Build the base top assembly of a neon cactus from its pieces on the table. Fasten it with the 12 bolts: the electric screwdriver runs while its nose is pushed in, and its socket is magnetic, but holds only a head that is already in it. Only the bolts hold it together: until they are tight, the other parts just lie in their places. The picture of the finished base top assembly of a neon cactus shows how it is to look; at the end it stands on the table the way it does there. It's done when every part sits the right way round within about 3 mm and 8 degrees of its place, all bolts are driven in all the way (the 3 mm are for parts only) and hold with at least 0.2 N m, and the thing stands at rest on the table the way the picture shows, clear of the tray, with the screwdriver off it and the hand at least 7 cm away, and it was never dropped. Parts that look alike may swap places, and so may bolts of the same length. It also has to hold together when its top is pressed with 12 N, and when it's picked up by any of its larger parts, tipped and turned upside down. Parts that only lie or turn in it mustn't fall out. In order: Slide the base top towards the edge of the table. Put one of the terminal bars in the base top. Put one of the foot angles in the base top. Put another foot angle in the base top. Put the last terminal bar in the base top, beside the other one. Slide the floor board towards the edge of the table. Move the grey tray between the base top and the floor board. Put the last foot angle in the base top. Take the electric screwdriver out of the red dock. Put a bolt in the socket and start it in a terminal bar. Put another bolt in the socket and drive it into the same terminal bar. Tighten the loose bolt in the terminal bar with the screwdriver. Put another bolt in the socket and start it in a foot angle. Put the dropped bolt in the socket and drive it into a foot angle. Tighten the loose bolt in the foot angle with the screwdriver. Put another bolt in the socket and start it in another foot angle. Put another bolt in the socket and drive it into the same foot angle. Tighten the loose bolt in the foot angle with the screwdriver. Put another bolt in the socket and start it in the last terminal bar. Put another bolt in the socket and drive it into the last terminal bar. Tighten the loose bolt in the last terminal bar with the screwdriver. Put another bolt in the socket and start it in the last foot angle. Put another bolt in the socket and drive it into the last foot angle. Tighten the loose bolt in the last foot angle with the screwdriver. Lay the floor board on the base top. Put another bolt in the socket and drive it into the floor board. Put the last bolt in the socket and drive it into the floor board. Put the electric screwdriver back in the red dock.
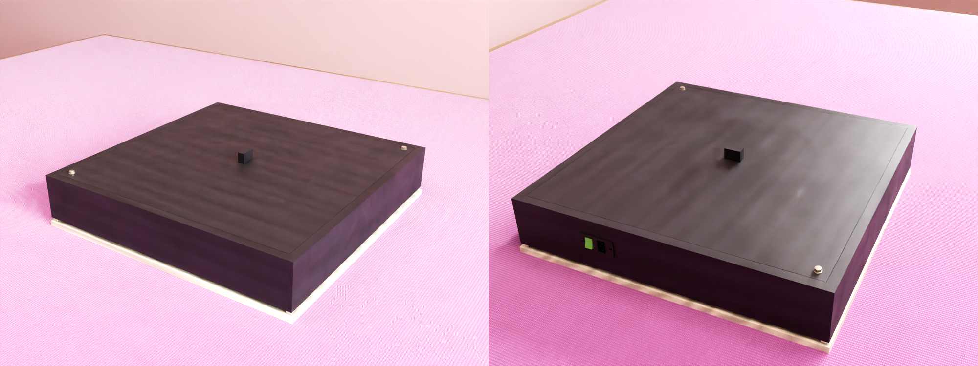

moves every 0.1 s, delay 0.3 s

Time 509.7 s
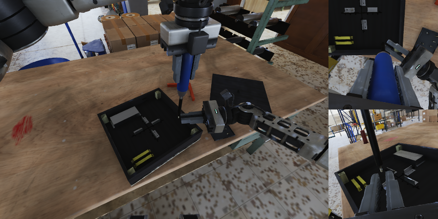C548 R518600329401517500500499600010e606573268 L508555328500600500594500533031e442513308 E499548

R531514514505498471500 L454500502
R533513514505498470500 L455500501
R533512514504497469500 L454500501
R533511513504497469500 L457501502e464502486
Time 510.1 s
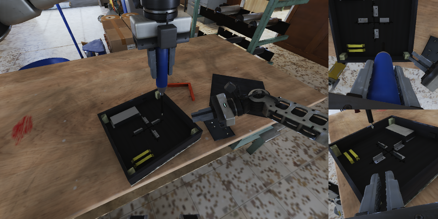C548 R530605334416554500495493600010e611562272 L490554330500600500594500533031e426514306 E499548

R534512513504496469500 L462503502
R536511513503496469500 L473508501
R537510515503495470500 L485518501
R536510515502495470500e488485519 L493526501
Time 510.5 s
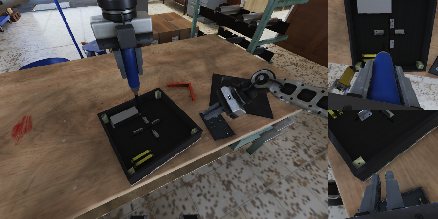C548 R543609339443582500488492599010e611553278 L475555331500600500594500533031e411515301 E499548

R534510514502495471500 L498529500
R529512512501496475500 L500529499
R522521508501497483500 L500529499
R514525505501498491500 L500524500
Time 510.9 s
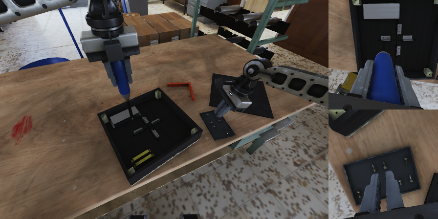C548 R558613345483599500479497598010e606547285 L470565331500600500594500533031e406521300 E499548

R506523501500499496500 L500517500
R501515500 L500510499
R499507500
hold
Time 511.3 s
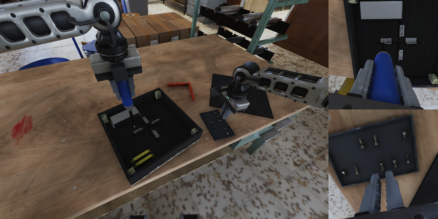C548 R565623347500600500475501597010e603550288 L470576331500600500594500533031e405526300 E499548

hold
hold
hold
hold
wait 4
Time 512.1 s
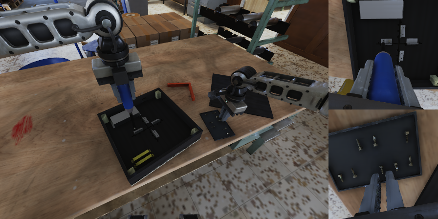C548 R565624347500600500475500597010e602550289 L470577331500600500594500533031e405527300 E499548

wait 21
R500501500500502500500 L500500500
R500503499500504500500 L501503500
R500504499500506500500 L500506500
R500505499500507500500 L500508500
R500506499500506500500 L499509500
R500505499 L500508500
R500504499500501500500 L500506500
